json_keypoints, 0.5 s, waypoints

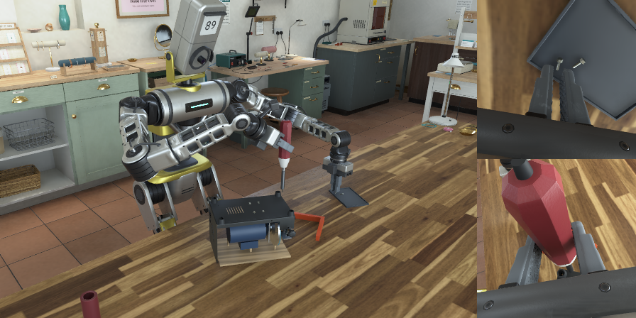R 483 42 1085, 12 82 -57, 99 -15 0, 33. L 410 438 787, 0 0 -100, 100 -2 0, 9. Base. Camera 1279 -859 1531, -69 62 -38, 67 75 0
{"right": {"points": [468.4, -55.9, 1153.2, 456.3, 45.9, 1085.4, 509.1, 38.0, 1085.2]}, "left": {"points": [410.6, 438.7, 907.3, 425.2, 437.9, 787.3, 395.7, 438.5, 787.4]}, "base": [0.0, 0.0, 0.000]}

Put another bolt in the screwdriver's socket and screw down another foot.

{"right": {"points": [455.2, -53.8, 1152.1, 448.0, 47.3, 1084.4, 491.1, 40.9, 1084.2]}, "left": {"points": [410.4, 444.9, 907.7, 421.3, 444.0, 787.8, 401.3, 444.5, 787.6]}}
